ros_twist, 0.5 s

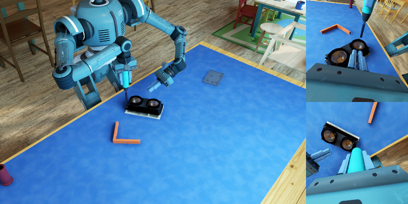R 346 -123 200, 1 0 -100, -36 -93 0, 34. L 399 4 108, -24 -86 -46, -95 30 -7, 6. Base. Camera 1230 -883 1056, -51 56 -65, 73 68 2

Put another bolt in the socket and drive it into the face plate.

right_twist: {linear: {x: 0.000, y: 0.000, z: 0.000}, angular: {x: 0.00, y: 0.00, z: 0.00}}
right_gripper: {position: 0.000}
left_twist: {linear: {x: 0.043, y: 0.173, z: 0.021}, angular: {x: 0.26, y: -0.56, z: -0.31}}
left_gripper: {position: 0.011}
cmd_vel: {linear: {x: 0.000, y: 0.000}, angular: {z: 0.000}}
